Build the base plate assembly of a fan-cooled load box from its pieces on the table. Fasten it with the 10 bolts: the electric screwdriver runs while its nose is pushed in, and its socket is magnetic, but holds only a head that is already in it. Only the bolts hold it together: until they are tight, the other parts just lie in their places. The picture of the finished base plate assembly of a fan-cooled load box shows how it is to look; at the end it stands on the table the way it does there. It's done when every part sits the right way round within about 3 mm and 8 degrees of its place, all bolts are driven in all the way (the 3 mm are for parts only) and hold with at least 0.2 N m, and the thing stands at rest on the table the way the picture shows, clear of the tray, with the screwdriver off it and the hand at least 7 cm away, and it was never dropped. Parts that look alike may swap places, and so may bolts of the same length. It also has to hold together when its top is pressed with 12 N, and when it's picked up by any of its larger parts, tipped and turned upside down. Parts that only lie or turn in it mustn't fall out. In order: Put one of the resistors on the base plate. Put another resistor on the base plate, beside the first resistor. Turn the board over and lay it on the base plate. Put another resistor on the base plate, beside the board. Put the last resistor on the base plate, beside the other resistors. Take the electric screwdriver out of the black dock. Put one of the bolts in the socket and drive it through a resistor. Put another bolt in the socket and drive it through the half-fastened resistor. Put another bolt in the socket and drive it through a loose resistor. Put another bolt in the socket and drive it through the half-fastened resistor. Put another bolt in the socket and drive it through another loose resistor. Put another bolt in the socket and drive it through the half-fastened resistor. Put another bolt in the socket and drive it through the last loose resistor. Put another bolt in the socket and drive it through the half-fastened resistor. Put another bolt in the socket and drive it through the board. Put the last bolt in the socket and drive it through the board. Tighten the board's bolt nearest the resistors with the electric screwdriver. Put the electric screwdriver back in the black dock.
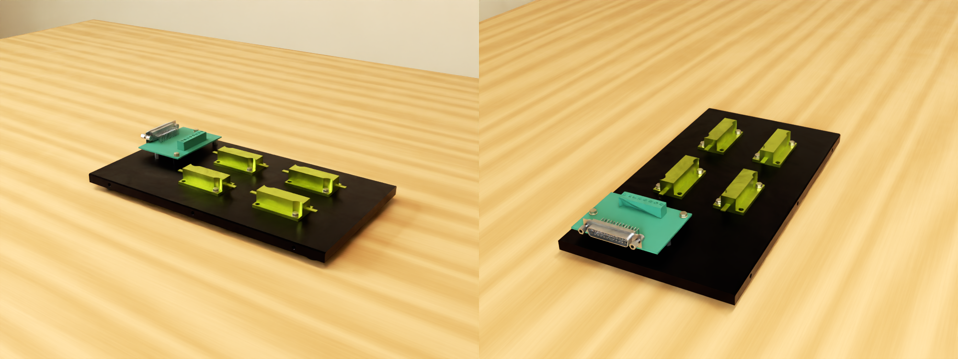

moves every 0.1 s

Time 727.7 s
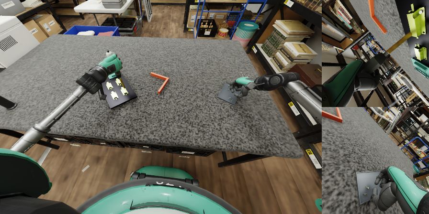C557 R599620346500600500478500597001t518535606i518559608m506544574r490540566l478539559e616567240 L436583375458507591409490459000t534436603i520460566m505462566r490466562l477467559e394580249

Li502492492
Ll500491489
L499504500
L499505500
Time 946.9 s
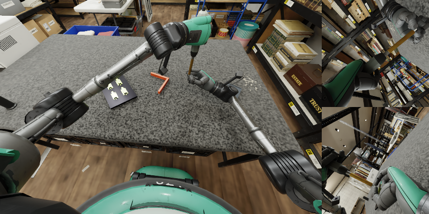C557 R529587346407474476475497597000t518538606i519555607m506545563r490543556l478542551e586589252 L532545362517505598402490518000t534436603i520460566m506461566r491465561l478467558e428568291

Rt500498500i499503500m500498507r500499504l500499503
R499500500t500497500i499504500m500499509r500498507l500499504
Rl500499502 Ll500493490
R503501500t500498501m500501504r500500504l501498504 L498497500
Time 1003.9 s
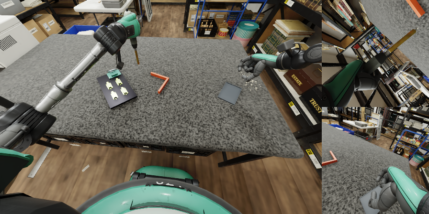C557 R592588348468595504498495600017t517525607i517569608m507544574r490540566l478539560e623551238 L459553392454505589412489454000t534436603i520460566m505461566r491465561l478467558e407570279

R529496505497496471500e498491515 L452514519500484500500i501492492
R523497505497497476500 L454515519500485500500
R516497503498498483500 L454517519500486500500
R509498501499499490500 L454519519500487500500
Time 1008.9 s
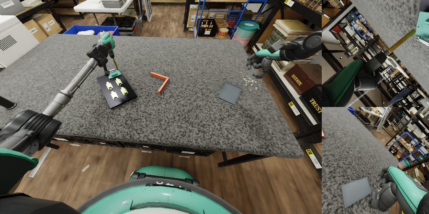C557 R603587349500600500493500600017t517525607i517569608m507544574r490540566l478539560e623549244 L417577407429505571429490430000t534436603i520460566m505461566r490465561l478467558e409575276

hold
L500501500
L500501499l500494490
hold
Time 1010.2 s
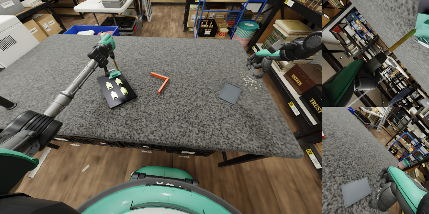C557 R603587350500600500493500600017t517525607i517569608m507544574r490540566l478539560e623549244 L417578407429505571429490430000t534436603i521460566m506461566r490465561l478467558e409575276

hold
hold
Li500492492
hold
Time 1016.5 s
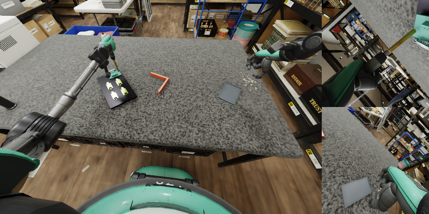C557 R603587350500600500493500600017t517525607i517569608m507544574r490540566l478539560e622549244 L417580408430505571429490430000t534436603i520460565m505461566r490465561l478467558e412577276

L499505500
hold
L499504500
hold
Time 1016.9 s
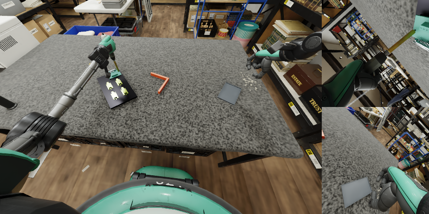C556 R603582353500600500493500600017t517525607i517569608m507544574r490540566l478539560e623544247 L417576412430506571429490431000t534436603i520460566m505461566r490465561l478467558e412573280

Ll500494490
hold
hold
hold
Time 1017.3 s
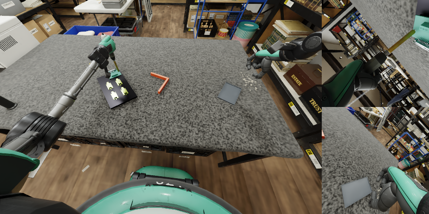C557 R602587350500600500493500600017t517525607i517569608m507544574r490540566l478539560e622549244 L416580408430506571429490430000t534436603i520460566m505461566r490465561l477467558e411577276

L499505500
Lm501493493l500493490
hold
hold
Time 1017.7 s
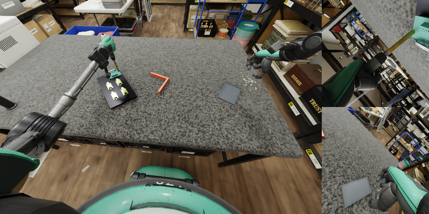C556 R603582353500600500493500600017t517525607i517569608m507544574r490540566l478539560e623544247 L417576412430506571429490430000t534436603i520460566m506461566r490465561l477467558e412573280

Li501492493
hold
hold
L499505500m500493493
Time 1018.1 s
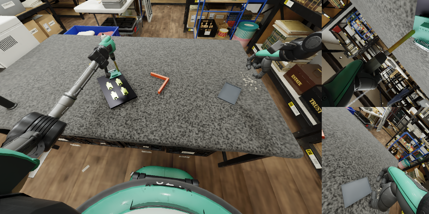C556 R603582353500600500493500600017t517525607i517569608m507544574r490540566l478539560e623544247 L417576412430506571429490430000t534436603i520460566m506461566r490465561l477467558e412573280

hold
L500506500l501494490
Lm499493493
hold
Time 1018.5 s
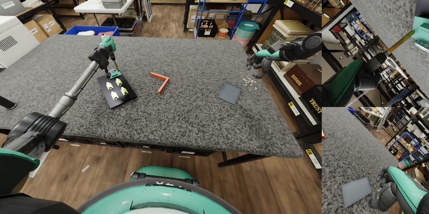C556 R603582353500600500493500600017t517525607i517569608m507544574r490540566l478539560e623544247 L417576412430506571429490430000t534436603i520460566m506461566r490465561l478467558e412573280

L499505501
L499506501l500491490
hold
hold
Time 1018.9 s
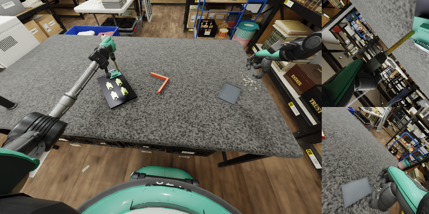C556 R603582353500600500493500600017t517525607i517569608m507544574r490540566l478539560e623544247 L417577412430506571429490431000t534436603i520460566m505461566r490465561l478467558e412573281

hold
hold
L500506500
Ll499492489
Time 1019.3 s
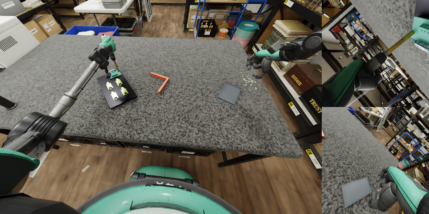C556 R603582353500600500493500600017t517525607i517569608m507544574r490540566l478539560e623544247 L417577412430506571429490430000t534436603i520460566m505461566r490465561l478467558e412573281

Li501492492
hold
Lm501492493
L499506500
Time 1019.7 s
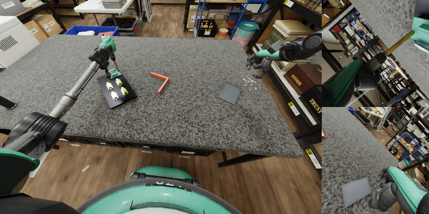C556 R603582353500600500493500600017t517525607i517569608m507544574r490540566l478539560e623544247 L417577412430506571429490430000t534436603i520460566m505461566r490465561l477467558e413573280

hold
hold
Ll500492489
hold
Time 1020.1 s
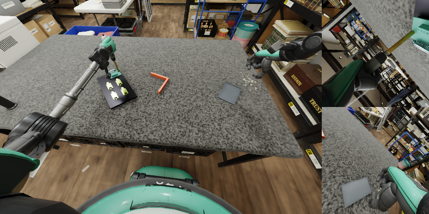C556 R603582353500600500493500600017t517525607i517569608m507544574r490540566l478539560e623544247 L417577412430506571429490430000t534436603i520460566m506461566r490465561l477467558e413573280

L500506500
hold
Lm499493493
hold
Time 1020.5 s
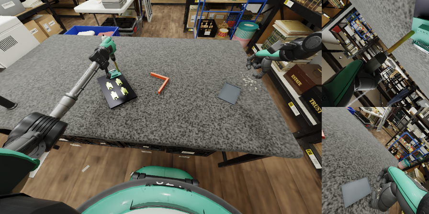C556 R603582353500600500493500600017t517525607i517569608m507544574r490540566l478539560e623544247 L417577412430506571429490430000t534436603i520460566m506461566r490465561l477467558e413573280

hold
L499506500
hold
Lm500491493l500491490
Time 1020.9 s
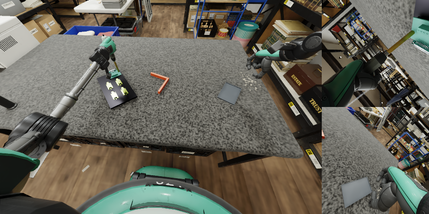C556 R603582353500600500493500600017t517525607i517569608m507544574r490540566l478539560e623544247 L417577412430506571429490430000t534436603i520460565m505462565r490465561l477467558e413573281

hold
Lm500492494
hold
hold
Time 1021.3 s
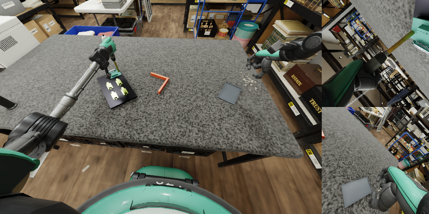C556 R603582353500600500493500600017t517525607i517569608m507544574r490540566l478539560e623544247 L417578412430506571429491430000t534436603i520460565m505461566r490465561l477467558e413573280

hold
hold
hold
Lr499492494
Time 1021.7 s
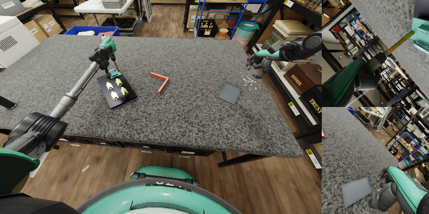C556 R603582353500600500493500600017t517525607i517569608m507544574r490540566l478539560e623544247 L417577412430506571429490430000t534436603i520460565m505461566r490465561l477467558e413573280

Lm501493493
Li501492493
hold
hold
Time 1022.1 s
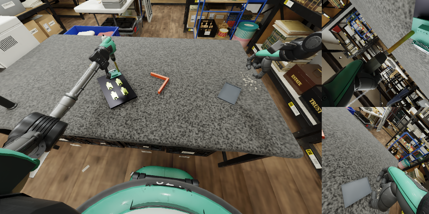C556 R603582353500600500493500600017t517525607i517569608m507544574r490540566l478539560e623544247 L417577412430506571429490430000t534436603i520460566m506461566r490465561l477467558e413573280

hold
hold
Lr499493493
Lm500493493
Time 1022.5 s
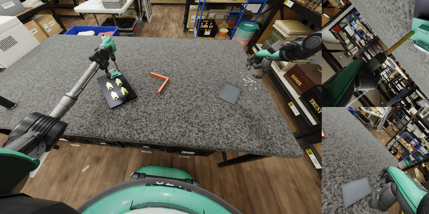C556 R603582353500600500493500600017t517525607i517569608m507544574r490540566l478539560e623544247 L417577412430506571429490430000t534436603i520460566m506461566r490465561l477467558e413573280

hold
hold
Lm499493493
hold
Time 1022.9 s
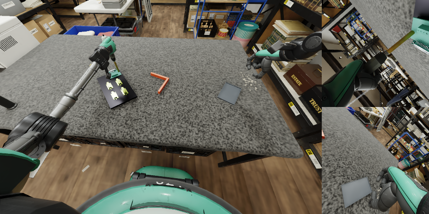C556 R603582353500600500493500600017t517525607i517569608m507544574r490540566l478539560e623544247 L417577412430506571429490430000t534436603i520460566m506461566r490465561l477467558e413573280

Lr500493493
hold
Ll501491490
hold
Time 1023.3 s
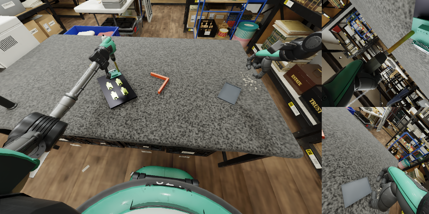C556 R603582353500600500493500600017t517525607i517569608m507544574r490540566l478539560e623544247 L417577412430506571429490430000t534436603i520460566m505461566r491465561l478467558e413573280

hold
Lm500493493
Ll500492489
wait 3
Lm501493493l499492489
hold
Li501492492
Lr499493492
hold
hold
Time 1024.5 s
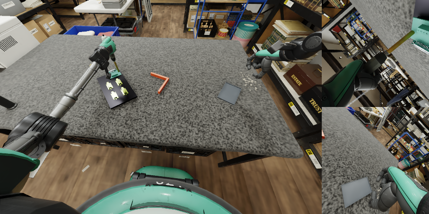C556 R603582353500600500493500600017t517525607i517569608m507544574r490540566l478539560e623544247 L417577412430506571429491430000t534436603i520460566m506461566r490465561l477467558e413573280

hold
Lm500493493
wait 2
L500504500r499493493
L501503500
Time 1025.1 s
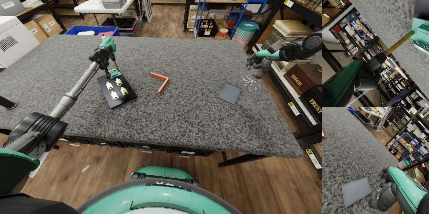C556 R603582353500600500493500600017t517525607i517569608m507544574r490540566l478539560e623544247 L417577412430506571429490430000t534436603i520460566m506461566r490465561l477467558e413573280

L501500499m499493493l500491489
L501497499
L500491498
L499486497
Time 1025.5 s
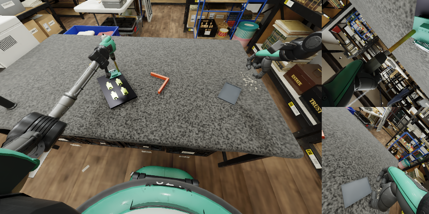C557 R603587350500600500493500600017t517525607i517569608m507544574r490540566l478539560e622549244 L417581408430506571429490430000t534436603i520460566m505461566r490465561l478467558e412577276

L495479492501502501500
L490481485500503500500
L484487478499504500500
L482494476499505500500
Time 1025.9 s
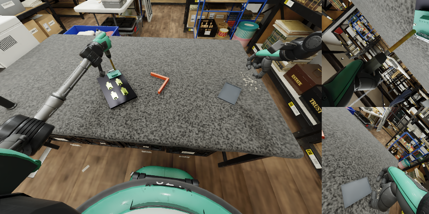C557 R603587350500600500493500600017t517525607i517569608m507544574r490540566l478539560e622549244 L413574402432505573427490433000t534436603i520460566m505461566r490465561l478467558e403575272

L481501475499505500500
L484507478499504499500m500492493
L489511485
L494510492
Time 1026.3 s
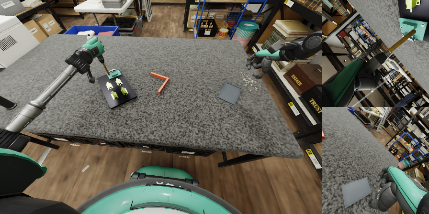C557 R603587350500600500493500600017t517525607i517569608m507544574r490540566l478539560e623549244 L407576394436505577423489437000t534436603i520460566m505461566r490465561l478467558e394572262

L498509497
L500505500
Ll500492489
Lm501492493
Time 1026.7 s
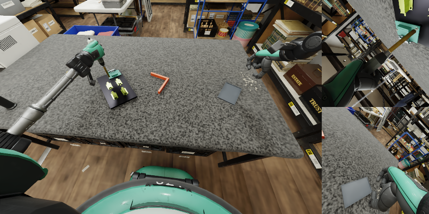C557 R602587350500600500493500600017t517525607i517569608m507544574r490540566l478539560e622549244 L407579394436506577423489437000t534436603i520460566m505461566r490465561l478467558e395574261

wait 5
Lm499492493
hold
hold
hold
Li500492492
hold
hold
L500500499
L500500498
L500501498r500493493
L500501498
